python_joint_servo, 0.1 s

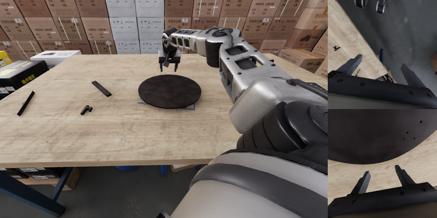R joints 101 51 -116 39 -87 61 -146, 587 -603 47, 33 -32 -89, 70 71 0, 70. L joints 128 28 -99 59 -65 115 -146, 492 215 309, 1 0 -100, 0 100 0, 110. Torso joints 229. Base. Head -46 40. Camera 99 -61 352, 53 -55 -64, -72 -70 0
right.servo_j([1.766, 0.899, -2.029, 0.678, -1.511, 1.073, -2.553])
right.gripper.move(0.070)
left.servo_j([2.237, 0.485, -1.727, 1.026, -1.139, 2.003, -2.548])
left.gripper.move(0.110)
torso.move(0.229)
base.move(0.000, 0.000, 0.000)
head.move(-0.800, 0.697)

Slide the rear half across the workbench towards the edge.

right.servo_j([1.732, 0.887, -2.022, 0.653, -1.501, 1.048, -2.559])
